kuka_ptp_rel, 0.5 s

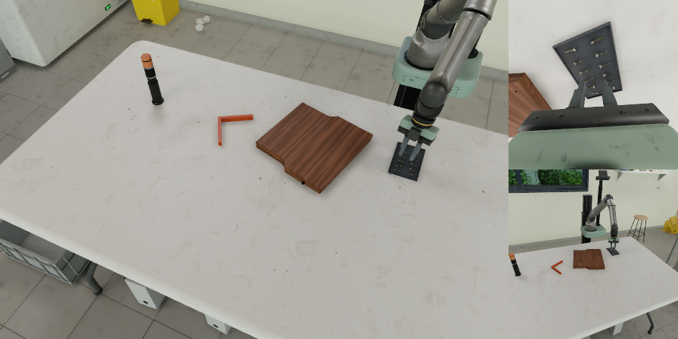R joints -29 36 -29 104 23 31 3, 604 47 801, 25 -6 -97, 25 97 1, 28. Torso joints 402. Base. Camera 1635 2 1849, -56 -29 -77, -42 91 -3

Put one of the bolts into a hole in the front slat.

PTP_REL {A1 3.39, A2 5.95, A3 -1.98, A4 -12.34, A5 3.05, A6 21.10, A7 11.97}
GRIP(11.6)
